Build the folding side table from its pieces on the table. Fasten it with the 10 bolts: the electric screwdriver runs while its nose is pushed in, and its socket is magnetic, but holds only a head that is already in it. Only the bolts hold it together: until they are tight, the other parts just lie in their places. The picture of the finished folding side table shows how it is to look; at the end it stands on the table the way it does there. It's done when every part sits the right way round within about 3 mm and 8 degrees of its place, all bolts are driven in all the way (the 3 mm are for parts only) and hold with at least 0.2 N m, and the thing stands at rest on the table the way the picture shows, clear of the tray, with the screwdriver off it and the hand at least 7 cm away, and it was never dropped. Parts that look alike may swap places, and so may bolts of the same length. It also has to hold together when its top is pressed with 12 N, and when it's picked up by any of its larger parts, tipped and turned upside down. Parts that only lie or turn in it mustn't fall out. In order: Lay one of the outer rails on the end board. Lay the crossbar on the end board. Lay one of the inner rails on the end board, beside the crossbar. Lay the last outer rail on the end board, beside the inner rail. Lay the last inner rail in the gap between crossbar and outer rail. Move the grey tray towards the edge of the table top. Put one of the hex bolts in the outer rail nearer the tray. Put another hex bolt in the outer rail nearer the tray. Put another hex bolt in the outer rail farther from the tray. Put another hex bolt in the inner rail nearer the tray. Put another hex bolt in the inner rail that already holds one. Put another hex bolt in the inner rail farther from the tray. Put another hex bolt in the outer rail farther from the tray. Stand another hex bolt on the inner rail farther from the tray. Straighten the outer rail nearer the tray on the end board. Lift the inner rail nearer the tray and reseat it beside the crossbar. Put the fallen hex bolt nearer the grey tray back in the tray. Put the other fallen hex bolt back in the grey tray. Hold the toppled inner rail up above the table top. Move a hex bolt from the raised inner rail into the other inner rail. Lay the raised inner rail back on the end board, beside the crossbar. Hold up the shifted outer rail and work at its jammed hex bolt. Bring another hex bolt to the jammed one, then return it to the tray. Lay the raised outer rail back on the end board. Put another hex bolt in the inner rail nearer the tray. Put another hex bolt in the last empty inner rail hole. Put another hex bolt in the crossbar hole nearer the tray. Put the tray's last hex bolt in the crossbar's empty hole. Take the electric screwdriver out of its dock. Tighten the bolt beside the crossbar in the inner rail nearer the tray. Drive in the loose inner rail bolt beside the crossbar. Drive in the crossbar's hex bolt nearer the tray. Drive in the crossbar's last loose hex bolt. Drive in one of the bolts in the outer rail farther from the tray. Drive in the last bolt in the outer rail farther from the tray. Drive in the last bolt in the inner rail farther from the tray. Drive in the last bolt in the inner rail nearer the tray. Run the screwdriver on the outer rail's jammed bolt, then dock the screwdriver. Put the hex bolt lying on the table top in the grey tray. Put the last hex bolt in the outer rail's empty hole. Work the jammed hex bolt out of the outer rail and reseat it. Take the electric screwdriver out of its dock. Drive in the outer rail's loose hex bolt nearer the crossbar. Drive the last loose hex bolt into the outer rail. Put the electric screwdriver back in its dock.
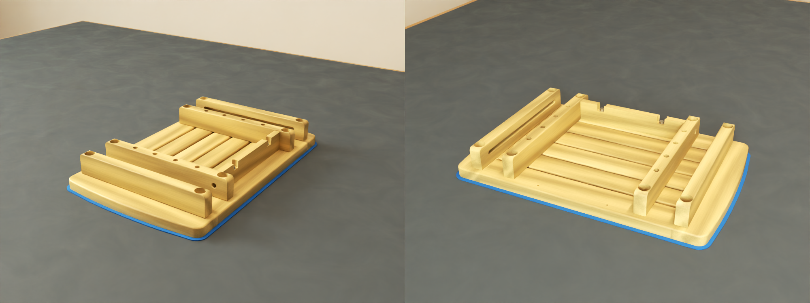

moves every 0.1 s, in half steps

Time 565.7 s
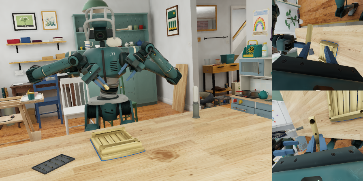C509 R457546574563577508428562470012e355522597 L482535593430571491571570508048e559545640

R512546474467462517500 L569526522
R514548475468458519500 L551520516
R514548475470456520500 L533514510
R511548476473456519500
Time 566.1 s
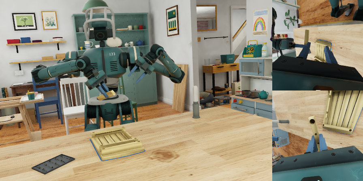C509 R460556569549587506435541436012e365522593 L494539597430571491571570508048e566545652

R510548477475456519500 L504502501
R510548477475456519500
R511550476477454520500
R511550478480452520500
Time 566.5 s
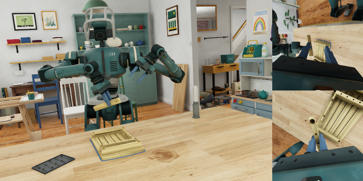C509 R462566564536593504454522414012e375522591 L494539597430571491571570508048e566544652

R510548480483452519500
R509550479483452519500
R507550480484450521500
R506550482487450520500
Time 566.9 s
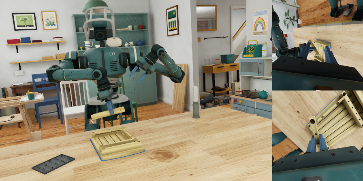C509 R465578559518598502491504400012e387523590 L494539597430571491571570508048e566544652

R506550482490450520500
R505552484493454520500
R505552486494458518500
R503548490496470512500
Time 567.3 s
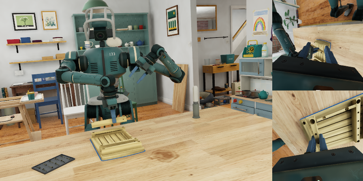C509 R466589556503600500525499403012e399525591 L494539597430571491571570508048e566544652

R503542492498482509500
R502530494499492504500
R501518498
R500508500
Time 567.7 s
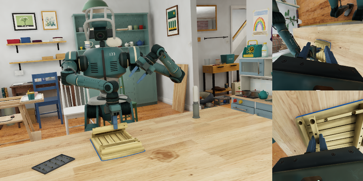C509 R466596554499600499534500406012e403528593 L494539597430571491571570508048e566544652

hold
hold
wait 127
R499502502
R498504503502500501500
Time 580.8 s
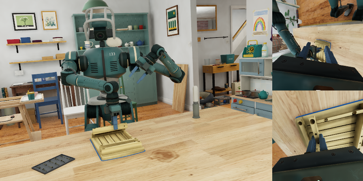C509 R466596555500600499533499406012e403528593 L494539597430571491571570508048e566544652

R498508503
R499510502
R500510500
R500512500
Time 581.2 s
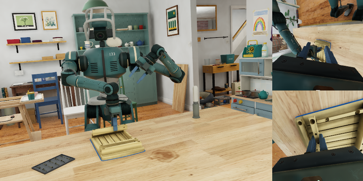C509 R466598555499600500533500406012e403529593 L494539597430571491571570508048e566544652

R500512500
R500512500
R500512500
R500512500
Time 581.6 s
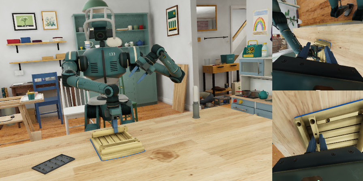C509 R466601555499600500533500406012e404531593 L494539597430571491571570508048e566544652

R500510500
R500510500
R500508500
R501508498
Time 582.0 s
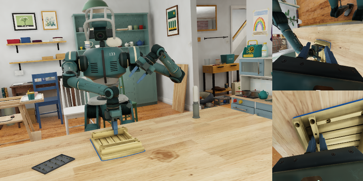C509 R466603555499600500533500406012e405532594 L494539597430571491571570508048e566544652

R501506498
R500506500
R500504500
R501504498
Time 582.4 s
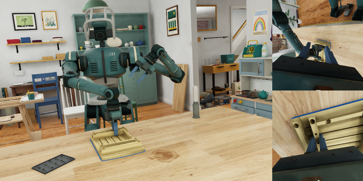C509 R466604555499600500533500406012e405532594 L494539597430571491571570508048e566544652

R501506498
R500506500
R499506502
R500508500
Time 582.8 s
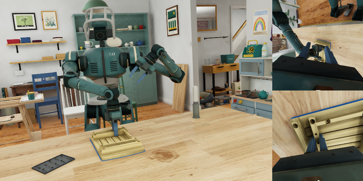C509 R466605554499600500533500406012e405532594 L494539597430571491571570508048e566544652

R500510500
R500500500
hold
hold
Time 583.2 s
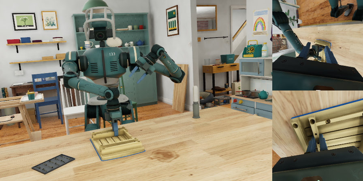C509 R466605554499600500533500406012e405532594 L494539597430571491571570508048e566545652

hold
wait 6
R500500500500500500514
R499500502500500500511
hold
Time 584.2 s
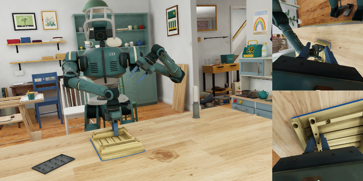C509 R466605554499600500534500406024e405532594 L494539597430571491571570508048e566544652

hold
hold
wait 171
R500492500
R500476500
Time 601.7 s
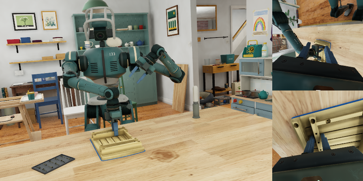C509 R466603555499600500534500406023e405532594 L494539597430571491571570508048e566544652

R498452503500500497500
R488428509501500496500
R472416517502500491540
R458418526501498486540
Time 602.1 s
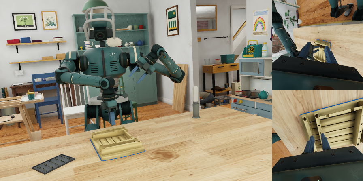C509 R463590556503600500534499406023e396525591 L495539597430571491571570508048e566544652

R446422534502498481540
R440426540504500478540
R439430541504500478540
R434432540504498478540
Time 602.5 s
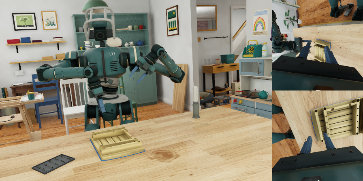C509 R451574564518598501534495406039e371520591 L494539597430571491571570508048e566544652

R433434539504498478540
R430434540503498477540
R431436541501498478540
R429436544503498480540
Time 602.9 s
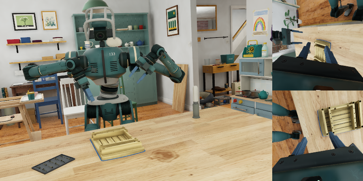C509 R434558574536593502534490406080e349518600 L494539597430571491571570508048e566544652

R426438544504498478534
R423440545504498478500
R425444543504500478500
R429448541503500480500
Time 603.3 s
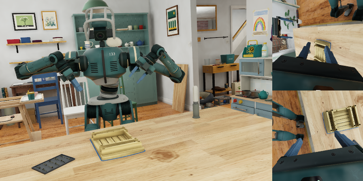C509 R418545583550586504532486406109e329517615 L494539597430571491571570508048e566544652

R442458536502498484500
R462470524501498488500
R480482513502498491500
R491492506
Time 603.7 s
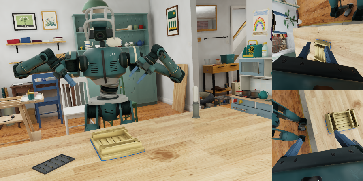C509 R410540588557582505532484407109e321516627 L494539597430571491571570508048e566544652

hold
hold
hold
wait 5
B500497504
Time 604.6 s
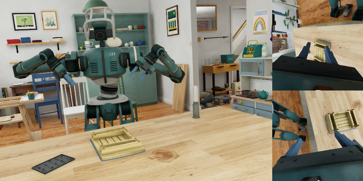C509 R410540588557582506532484407109e321516627 L494539597430571491571570508048e566544652

B500492512
R500500500 B500487521
B501481528
B501476535
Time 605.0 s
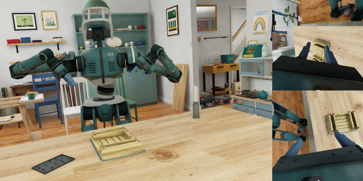C509 R411540585556582510538484409109e319516619 L494539600431571486570570513048e563544659

B501472542
B501470547
B502467551
B502465554
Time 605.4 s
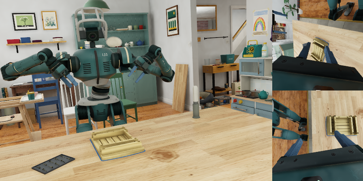C509 R412540579554582518551484416109e317516601 L493539606434571477567570523048e553544673

B502463556
B502463555
B502464554
B502467551
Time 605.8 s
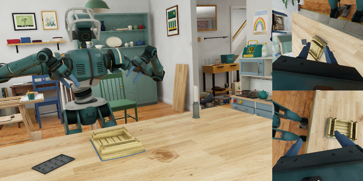C509 R415540572551582526564484425109e317516578 L489539612438571466563570534048e538544688

B502469548
B502472543
B501476537
B500481530
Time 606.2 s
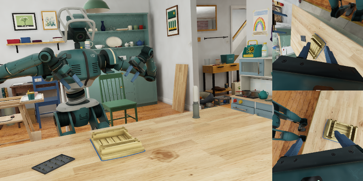C509 R418540568547582533573484434109e320516560 L487539616443571459558570541048e524544698

B500485522
B500491514
hold
hold
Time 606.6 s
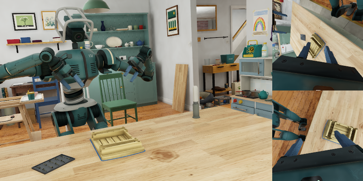C509 R419540566546582534575484436109e322516554 L486539618445571457557570543048e519544702

hold
hold
hold
hold
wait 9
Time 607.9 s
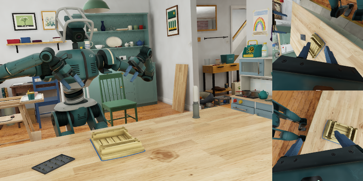C509 R419540567546582534575484436109e322516554 L486539618445571457557570543048e520544702

R499504494499500502500
R497512480496500505500
R494524458494500508500
R490536434492500511500
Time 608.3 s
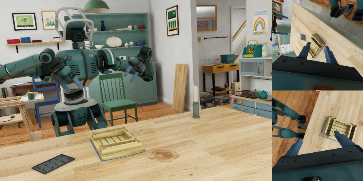C509 R418543560542585531576485437109e323516554 L486539618445571457557570543048e520544702

R486548419489500514500
R482556411487500518500
R482558408485500519500
R485558408487500518500
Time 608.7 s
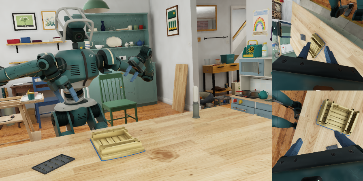C509 R414555541531592523578489438109e327518552 L486539618445571457557570543048e520544702

R486558409487502518500
R485560411485502519500
R484560412484500518500
R483560414484500518500
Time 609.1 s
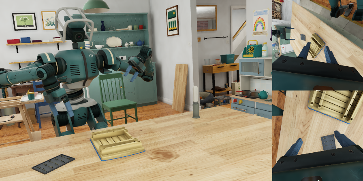C509 R411568522519597514579494439109e334521549 L486539618445571457557570543048e520544702

R485562414487500518500
R485568414487500518500
R485572414485500516500
R485570418485500516500
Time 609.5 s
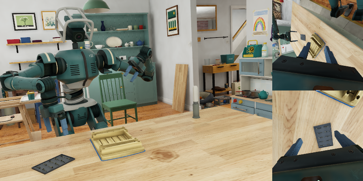C509 R408581506507600506579498439109e344524547 L486539618445571457557570543048e520544702

R486568426488500513500
R490568437491502508500
R492562454494502505500
R496548472
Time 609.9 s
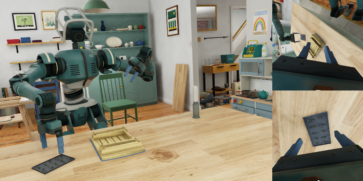C509 R406595493500600500579500439109e355529547 L486539618445571457557570543048e520544702

R500530487
R501514496
hold
hold
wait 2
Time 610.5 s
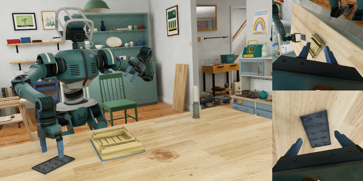C509 R405599491500600499579500439109e358530547 L486539618445571457557570543048e520544702

hold
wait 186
R500510500
R500530500
R500546500
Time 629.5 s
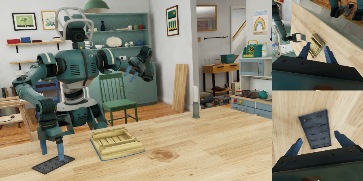C509 R405603491500600499579500439109e358531547 L486539618445571457557570543048e520544702

R500548500
R500536500
R499518502
hold
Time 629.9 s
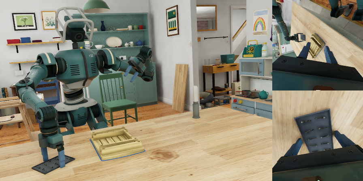C509 R405609491500600499579500439109e361535548 L486539618445571457557570543048e520544702

R500500500
R500500500500500500470
hold
hold
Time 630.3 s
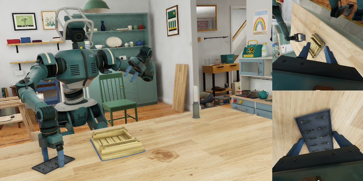C509 R405609491500600499579500439097e361535548 L486539618445571457557570543048e520544702

hold
hold
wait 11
R500496500
R500488500
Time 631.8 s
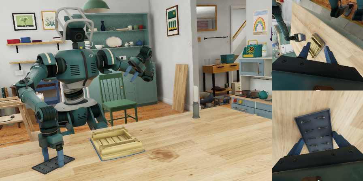C509 R405609491500600499579499439096e361535548 L486539618445571457557570543048e520544702

R500474500500496500500
R501458506500488500500
R502446517498478499500
R497454533500466500500
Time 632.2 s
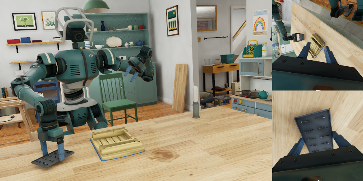C509 R405602494500600499586500449096e356532547 L486539617445571457557570543048e520544702

R495466546500456500500
R494478554500450500500e448482503
R495482556500448500500
R495484556501448498500
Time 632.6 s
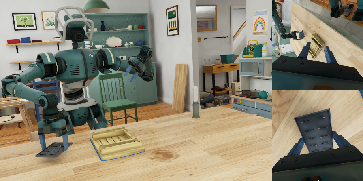C509 R404599503500600499598500479096e345529548 L486539617444571457557570543048e519544702

R495488556501448498500
R495490556500448500500
R495490556500448500500
R495490556500448500500
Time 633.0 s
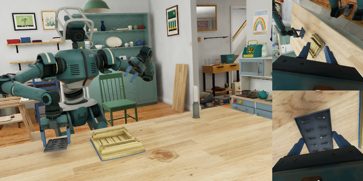C509 R403597515501600499598500519096e337527549 L486539617444571457557570543048e519544702

R494492558500448500500
R494494558502448501500
R494496558502448501500
R495498556500448500500
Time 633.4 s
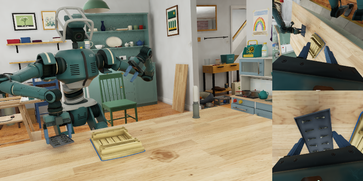C509 R401597529500600499580500560096e332527551 L486539617445571457557570543048e519544702

R495500556500448500500
R493504555500448500500
R494506558500448500500
R492506557500448500500
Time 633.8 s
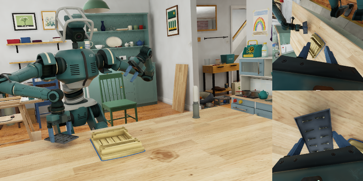C509 R400599540501600499555500584096e328527553 L486539617445571457557570543048e519544702

R493506555502450501500
R494512554502454501500
R497516548500460500500e497500500
R496518542501472498500
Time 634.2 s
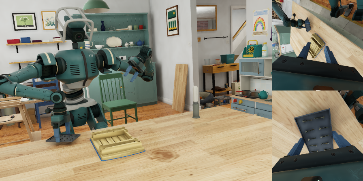C509 R399604552501600500520500598096e326527553 L486539618445571457557570543048e520544702

R496518532500482500500
R497516520
R501510508
R500502503
